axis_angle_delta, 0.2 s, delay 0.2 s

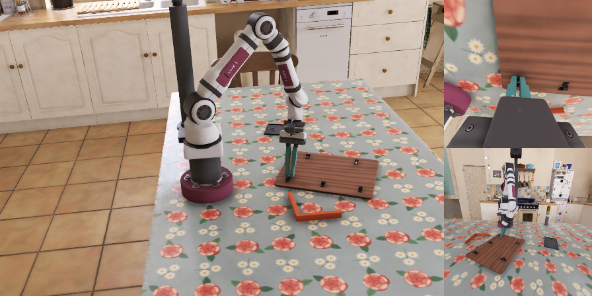R 275 22 25, -16 -35 -92, 92 -40 0, 6. Camera 45 -1306 819, 1 89 -46, 100 -4 -7

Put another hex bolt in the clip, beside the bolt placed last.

position: 0.0 0.0 0.0; gripper: 2.1
